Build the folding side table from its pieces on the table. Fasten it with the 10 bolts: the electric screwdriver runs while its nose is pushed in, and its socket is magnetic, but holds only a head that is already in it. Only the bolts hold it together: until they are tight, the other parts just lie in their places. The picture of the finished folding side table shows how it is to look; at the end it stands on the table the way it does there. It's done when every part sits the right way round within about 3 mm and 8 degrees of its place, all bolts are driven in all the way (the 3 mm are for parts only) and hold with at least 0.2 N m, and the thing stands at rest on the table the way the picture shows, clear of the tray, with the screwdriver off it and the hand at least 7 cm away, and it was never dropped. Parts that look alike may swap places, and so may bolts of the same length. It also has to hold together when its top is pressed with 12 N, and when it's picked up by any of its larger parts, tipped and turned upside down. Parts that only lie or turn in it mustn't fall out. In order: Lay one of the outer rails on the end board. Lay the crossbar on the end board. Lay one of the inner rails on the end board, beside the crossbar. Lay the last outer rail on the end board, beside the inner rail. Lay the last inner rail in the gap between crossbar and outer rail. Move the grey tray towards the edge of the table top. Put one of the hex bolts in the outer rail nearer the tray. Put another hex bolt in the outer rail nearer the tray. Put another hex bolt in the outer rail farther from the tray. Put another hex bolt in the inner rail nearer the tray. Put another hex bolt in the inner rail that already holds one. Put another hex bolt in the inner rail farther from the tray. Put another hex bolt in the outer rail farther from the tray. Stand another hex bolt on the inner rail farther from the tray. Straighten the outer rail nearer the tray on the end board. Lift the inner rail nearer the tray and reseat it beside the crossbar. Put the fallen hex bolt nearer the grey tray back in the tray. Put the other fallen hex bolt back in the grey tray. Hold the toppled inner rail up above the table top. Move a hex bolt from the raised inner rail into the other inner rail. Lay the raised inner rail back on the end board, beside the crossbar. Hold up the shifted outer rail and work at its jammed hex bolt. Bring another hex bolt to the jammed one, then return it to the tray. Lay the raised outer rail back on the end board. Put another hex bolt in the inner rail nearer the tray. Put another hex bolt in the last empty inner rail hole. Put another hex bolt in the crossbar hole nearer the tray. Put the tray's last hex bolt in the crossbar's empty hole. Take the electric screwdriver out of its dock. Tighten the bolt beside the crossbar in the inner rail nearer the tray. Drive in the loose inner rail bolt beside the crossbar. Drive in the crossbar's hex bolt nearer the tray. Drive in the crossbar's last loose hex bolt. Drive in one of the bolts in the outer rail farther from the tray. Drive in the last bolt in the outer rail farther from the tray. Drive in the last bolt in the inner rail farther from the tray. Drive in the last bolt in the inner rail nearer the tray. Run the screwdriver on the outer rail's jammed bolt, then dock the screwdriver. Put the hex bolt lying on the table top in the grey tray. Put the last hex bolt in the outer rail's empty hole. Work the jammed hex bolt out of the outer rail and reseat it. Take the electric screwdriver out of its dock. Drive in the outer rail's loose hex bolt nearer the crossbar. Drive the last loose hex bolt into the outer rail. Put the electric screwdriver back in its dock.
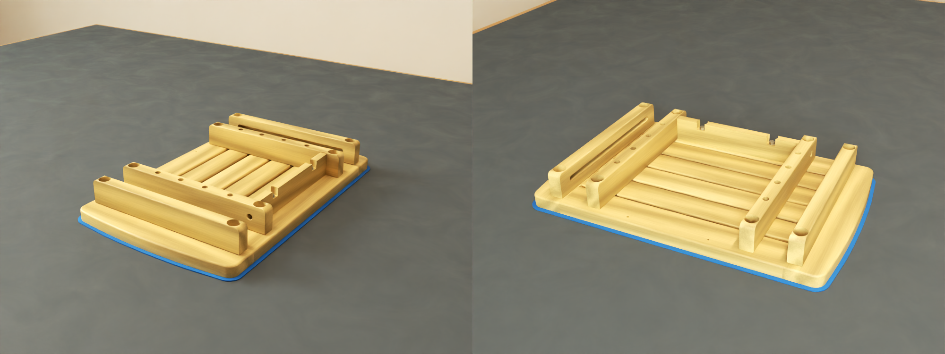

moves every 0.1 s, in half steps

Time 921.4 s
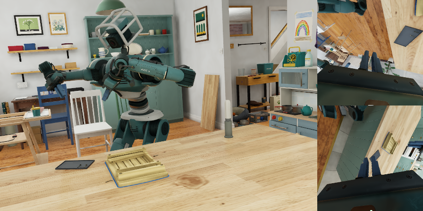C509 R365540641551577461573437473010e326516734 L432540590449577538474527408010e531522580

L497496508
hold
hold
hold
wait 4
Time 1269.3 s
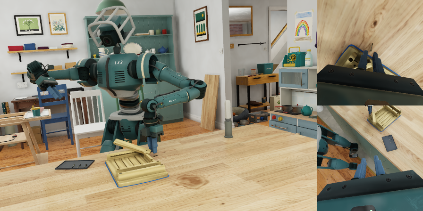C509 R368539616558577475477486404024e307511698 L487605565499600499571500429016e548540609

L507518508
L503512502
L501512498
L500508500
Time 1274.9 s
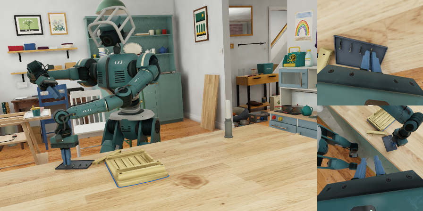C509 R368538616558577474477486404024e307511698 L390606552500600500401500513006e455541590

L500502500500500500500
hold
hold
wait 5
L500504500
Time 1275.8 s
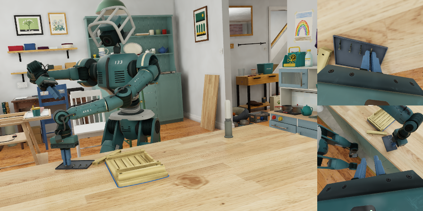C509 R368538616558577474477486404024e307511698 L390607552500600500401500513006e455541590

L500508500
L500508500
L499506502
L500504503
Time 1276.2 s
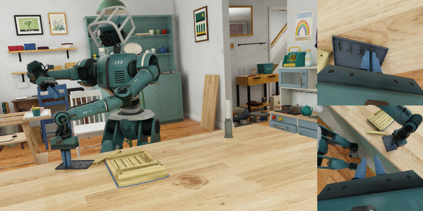C509 R368538616558577474477486404024e307511698 L390608552500600500401500513006e454541590

L502504501
L501506498
L500506500
L500500500
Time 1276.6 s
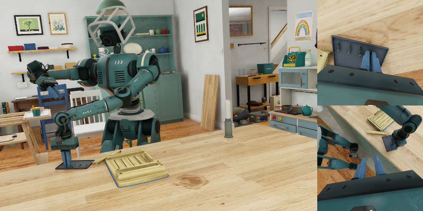C509 R368538616558577474477486404024e307511698 L390608553500600500401500513006e454541591

hold
hold
hold
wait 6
L500500500500500500514
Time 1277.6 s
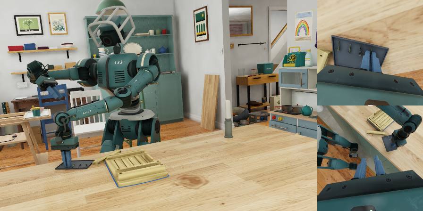C509 R368538616558577474477486404024e307511698 L390608553500600500401500513006e454541590

L500500500500500500508
hold
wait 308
R500500500500500500488
R500498500505508494500 L500488500
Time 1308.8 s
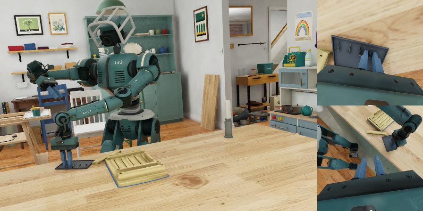C509 R368538616558577474477486404019e307511698 L390608553500600500401500513014e454541590

R501494498511518486500 L500468500
R501492498513522482500 L505442504500504503500
R501492498513520482500 L514422508504510505528
R501494498510514487500 L531414516504518511500
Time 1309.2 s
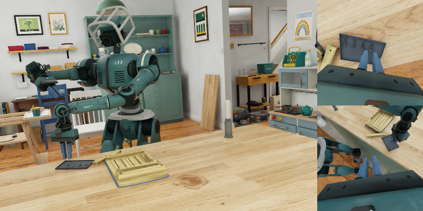C509 R368537616563573473464496407012e307511699 L391599553499600501401499516014e460539586

R500498500 L545416524506524515500
L556420532507528518500
L561422539507530520500
L565424540506532522500
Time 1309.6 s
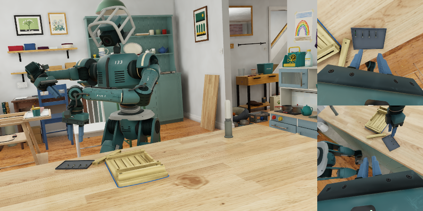C509 R368537616564571472460500408012e307511700 L403579560485599506408484535042e481539580

L568424536503532522500
L567426538503532522500
L569428542503532522500e593488503
L570430543502532524500
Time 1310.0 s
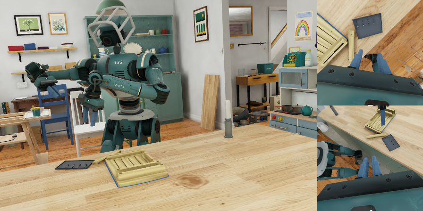C509 R368537616564571472460500408012e307511700 L417563569471595512423469555042e502538580

L570430540499530524500
L569432538499530524500
L571432536498530526500
L569436535496528525500
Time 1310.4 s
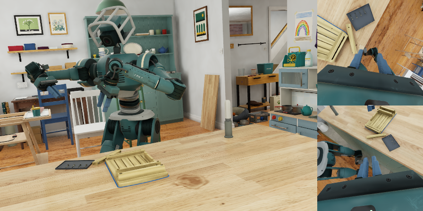C509 R368537616564571472460500408012e307511700 L433548577457589518443458571042e521535585

L565440534496526522500
L552452527497520518500
L535466517499514514500
L518482509500508507500
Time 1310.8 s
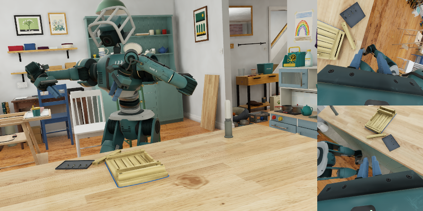C509 R368537616564571472460500408012e307511700 L444538583448583522460454580042e533532591

hold
hold
L500500500502500501500
hold
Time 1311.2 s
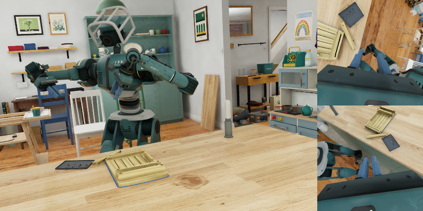C509 R368537616564571472460500408012e307511700 L445537583448582522462454580042e534532591

hold
hold
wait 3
B500500502
B501498511
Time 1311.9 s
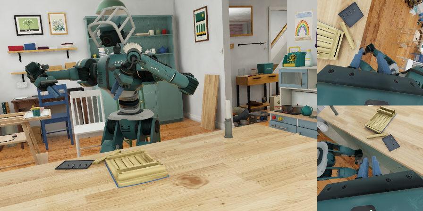C509 R368537615564571473461500408012e307511700 L445537583447582522462454580042e535532592

B502496525
B504494540
B505493552
B505492561
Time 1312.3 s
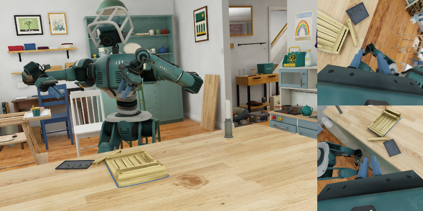C509 R375537606567571481473500404012e304511684 L455537584445582515452454574042e541532602

B506491569
B507490573
B507490574
B506490571
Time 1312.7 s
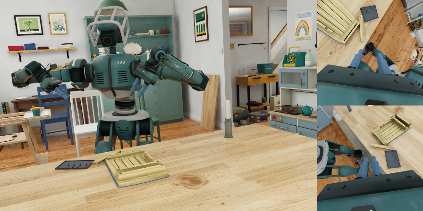C509 R389537592570571496494500400012e303511654 L472537588443582503437454562042e552532624

B506491564
B505492556
B504494545
B503496532
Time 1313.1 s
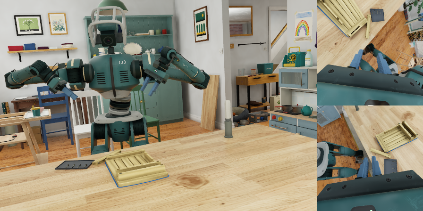C509 R401537584570571507510500400012e306511629 L484537593443582494428454551042e557532643

B502498517
hold
hold
hold
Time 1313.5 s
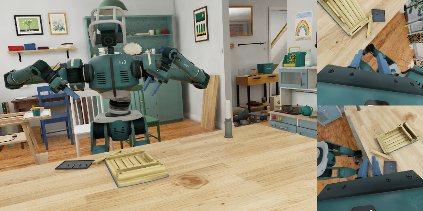C509 R402537583569571508512500401012e307511625 L485537594443582493427454550042e558532646

hold
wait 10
L498502499
L490510497501500496500
L476520492502500491500
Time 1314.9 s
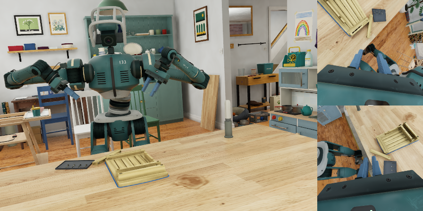C509 R402537583569571508512500401012e307511625 L483539593445583493426455550042e557532645

L460534487501500486500
L443550482502500481500
L435558480503500477500
L430564480502500474500
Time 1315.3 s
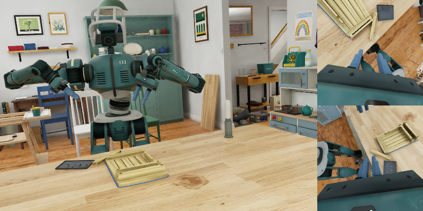C509 R402537583569572508512500401012e307511625 L471549589458591495420466549042e549536633

L431566478502500474500
L433566476503500477500
L435566476503500477500
L438566476502500474500
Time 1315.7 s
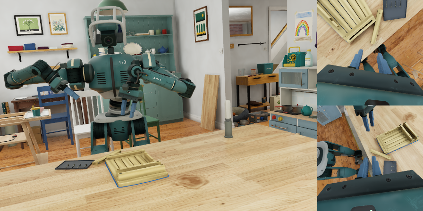C509 R402537583569572508512500401012e307511625 L456564584476597498415480549042e534539619

L439568478502500474500
L437572480501500476500
L442572481501500478500
L443574482503500480500
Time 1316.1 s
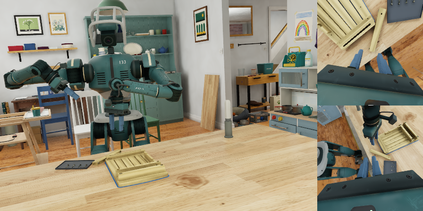C509 R402537583569572508512500401012e307511625 L443580579494600500413495549042e516541610

L450574487502500484500
L460572490500500490500
L475558493
L485538496
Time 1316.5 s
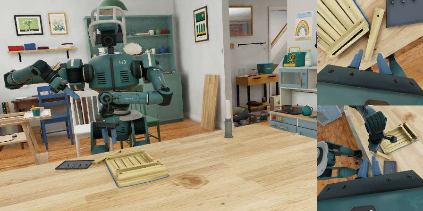C509 R402537583569572508512500401012e307511625 L436592577501600501413500549042e504545608

L493520500
hold
hold
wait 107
L500502500
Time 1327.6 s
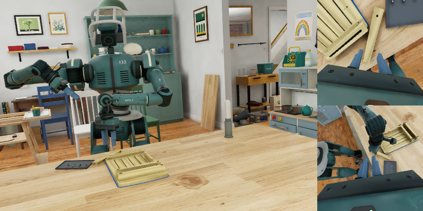C509 R402537583569571508512500401012e307511625 L435595577500600501413500549042e503546608

L500510500
L500520500
L500532500
L500538500
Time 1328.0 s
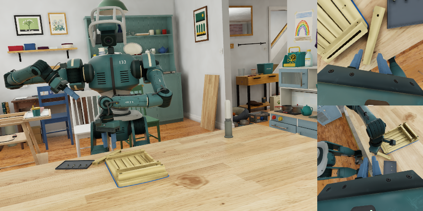C509 R402537583569571508512500401012e307511625 L435599577500600501413500549042e503548609

L500540500
L500536500
L500526500
L501516498
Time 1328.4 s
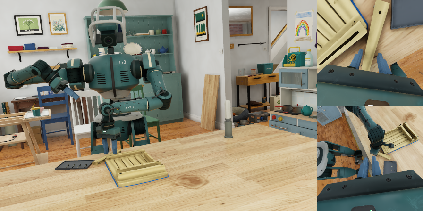C509 R402537583569571508512500401012e307511625 L435606577500600501413500549042e503551610

L501512498
L500508500
L499506502
hold
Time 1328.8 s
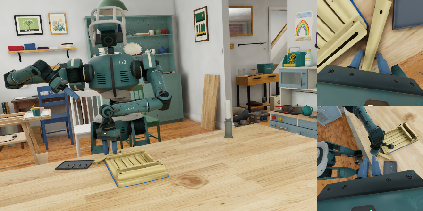C509 R402537583569571508512500401012e307511625 L435608577500600501413500549042e502551611

L500502500
L500500500500498500460
L500500500500498500460
L500500500500500500460
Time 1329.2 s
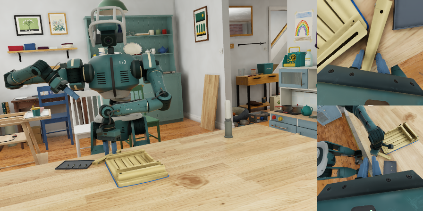C509 R402537583569571508512500401012e307511625 L435608577500600501412500548031e502551611

hold
hold
hold
hold
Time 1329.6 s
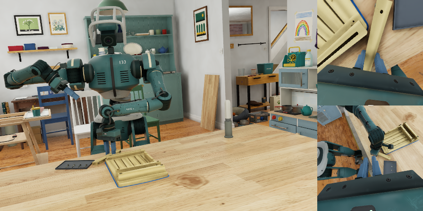C509 R402537583569571508512500401012e307511625 L435608577500600501412500548027e502551611

hold
hold
hold
hold
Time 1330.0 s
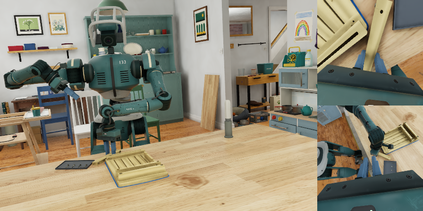C509 R402537583569571508512500401012e307511625 L435608577500600501412500548027e502551611

hold
hold
hold
hold
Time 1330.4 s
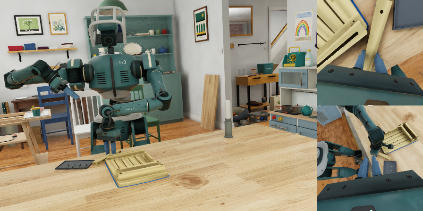C509 R402537583569571508512500401012e307511625 L435608577500600501412500548027e502551611

hold
hold
L500498500
L502494501
L502492501
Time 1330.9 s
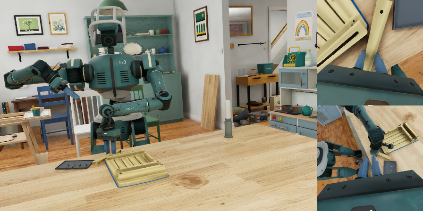C509 R402537583569571508512500401012e307511625 L435608577500600501412500548027e502551611

L500490500
L498488499
L497486500
L497482500
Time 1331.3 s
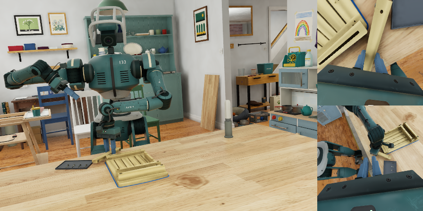C509 R402537583569571508512500401012e307511625 L435605577500600501412500548027e503550610

L497480500
L497478500
L496476502
L496476502
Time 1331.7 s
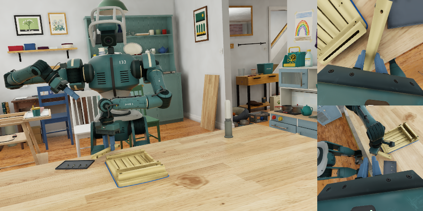C509 R402537583569571508512500401012e307511625 L434600578500600501412500548027e503549609

L497478500
L500480500
L500482500
L500486500
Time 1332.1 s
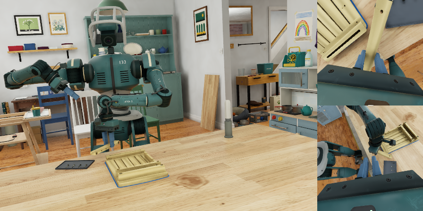C509 R402537583569571508512500401012e307511625 L434596578500600500412500548027e503547608

L500492500
L500496500
hold
hold
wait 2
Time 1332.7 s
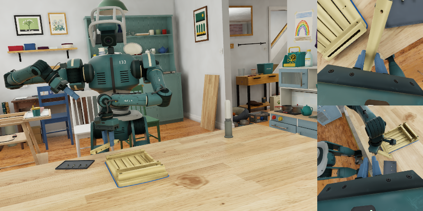C509 R402537583569571508512500401012e307511625 L434595578500600501412500548027e503547608

hold
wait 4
R501500498 L500498500
R504500495 L500496500
R506500492 L500492500499494502500
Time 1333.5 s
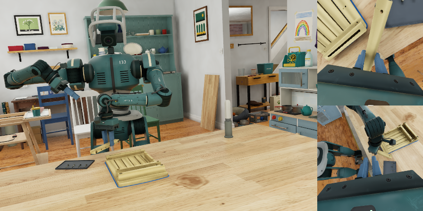C509 R403537582569571508512500401012e308512625 L434595578500600501412500548027e503546608

R508500489 L500488500499488502500
R511500488 L500486500500478503500
R512502487 L497486500501470506500
R511502486 L497486500501464508500
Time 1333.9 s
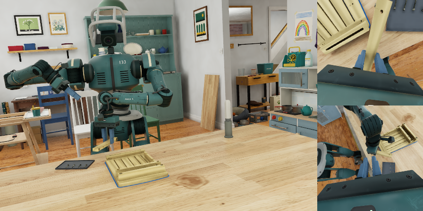C509 R405537580569571508512500401012e309512622 L434592578497600500405497531027e504547609

R510500487 L498484499501464508500
R510500487 L501484498501462508500
R511500488 L501484498501462508500
R511500488 L501486498502462507500
